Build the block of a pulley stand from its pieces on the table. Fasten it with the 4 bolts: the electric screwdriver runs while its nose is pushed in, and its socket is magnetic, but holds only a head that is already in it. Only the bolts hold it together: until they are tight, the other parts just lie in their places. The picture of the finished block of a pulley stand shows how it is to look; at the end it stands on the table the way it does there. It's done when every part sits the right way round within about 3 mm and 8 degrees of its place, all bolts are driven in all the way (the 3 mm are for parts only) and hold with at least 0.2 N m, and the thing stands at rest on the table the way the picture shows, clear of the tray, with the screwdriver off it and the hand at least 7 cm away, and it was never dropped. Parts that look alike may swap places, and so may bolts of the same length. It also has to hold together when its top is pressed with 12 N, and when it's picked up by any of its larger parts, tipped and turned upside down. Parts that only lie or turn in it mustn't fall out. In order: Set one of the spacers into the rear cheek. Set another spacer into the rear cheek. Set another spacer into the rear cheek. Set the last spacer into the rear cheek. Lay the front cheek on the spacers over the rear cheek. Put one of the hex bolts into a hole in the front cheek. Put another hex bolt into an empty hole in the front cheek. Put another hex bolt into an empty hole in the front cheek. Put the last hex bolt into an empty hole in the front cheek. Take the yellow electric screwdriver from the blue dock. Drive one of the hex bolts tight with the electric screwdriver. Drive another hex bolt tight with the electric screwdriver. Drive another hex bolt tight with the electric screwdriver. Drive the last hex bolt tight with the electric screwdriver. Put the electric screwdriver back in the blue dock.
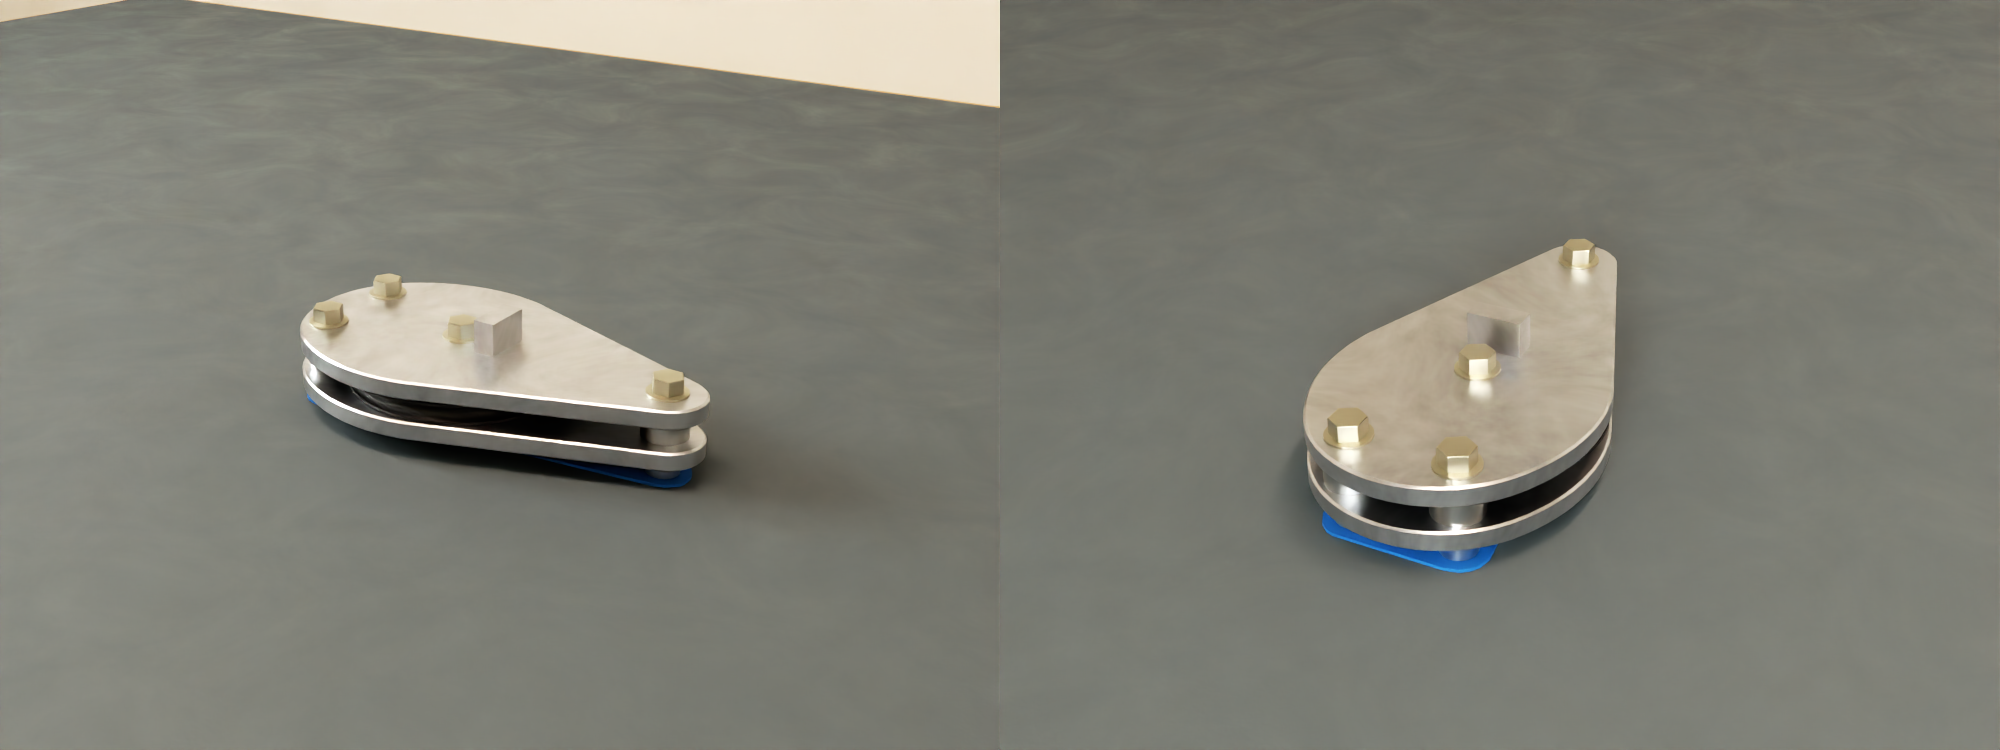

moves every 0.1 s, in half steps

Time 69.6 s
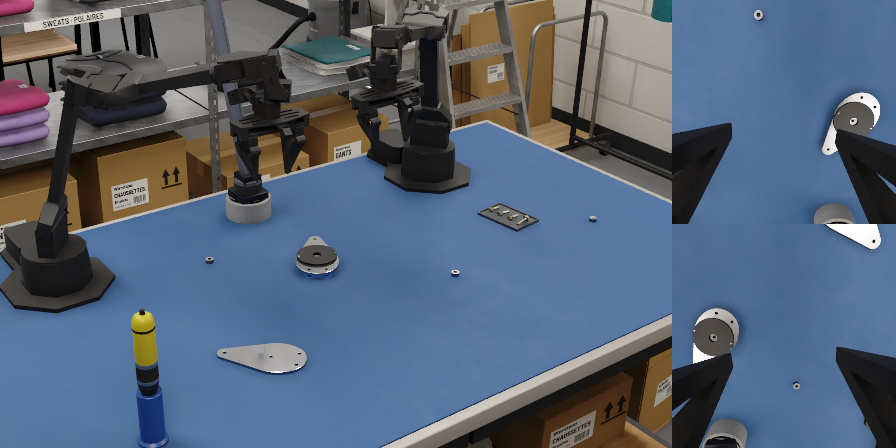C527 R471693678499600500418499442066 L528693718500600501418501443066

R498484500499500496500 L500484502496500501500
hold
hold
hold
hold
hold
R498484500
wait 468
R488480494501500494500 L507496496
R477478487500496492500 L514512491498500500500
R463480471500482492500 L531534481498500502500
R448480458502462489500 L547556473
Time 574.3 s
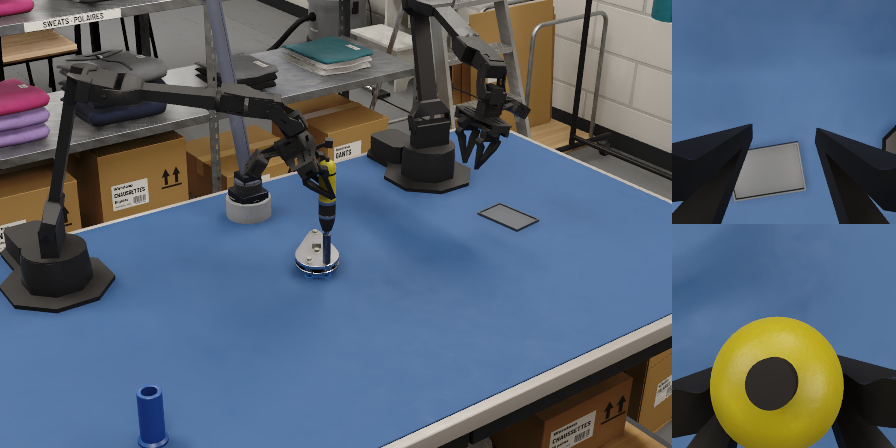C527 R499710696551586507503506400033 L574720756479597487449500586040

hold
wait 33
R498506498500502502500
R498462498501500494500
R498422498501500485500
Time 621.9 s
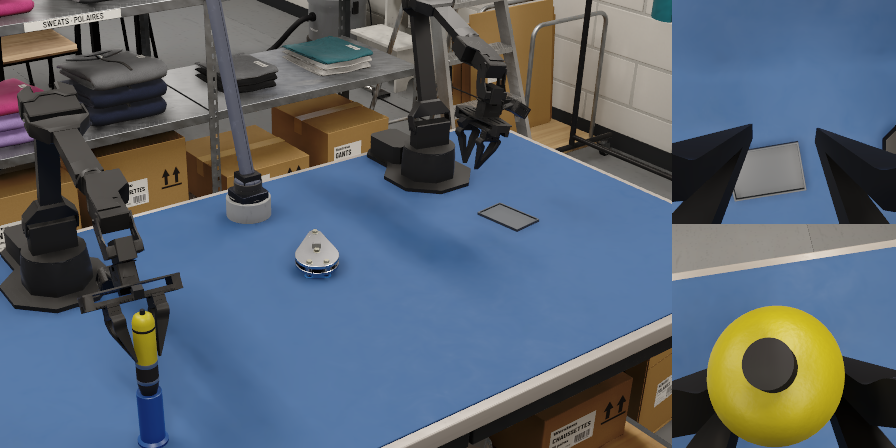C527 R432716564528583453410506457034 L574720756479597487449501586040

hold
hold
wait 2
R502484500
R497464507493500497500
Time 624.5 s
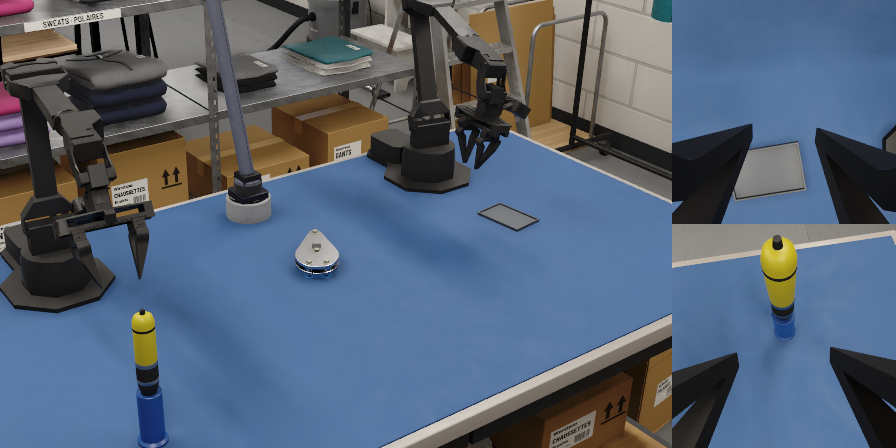C527 R419697587529583453410506456058 L574720756479597487449501586040

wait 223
R498474502
done
